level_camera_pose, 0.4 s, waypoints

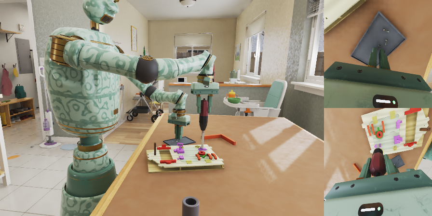R 185 197 910, 1 100 -1, -99 0 -12, 34. L 89 381 1080, 0 100 0, -82 0 58, 8. Base. Camera 410, 0 20 98, 100 0 0
R546549477501600499401500488034 L522595520500600500418500558008 B500500500

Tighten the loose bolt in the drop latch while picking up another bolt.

R546549477501600499401500488024 L522595520500600500418500558009
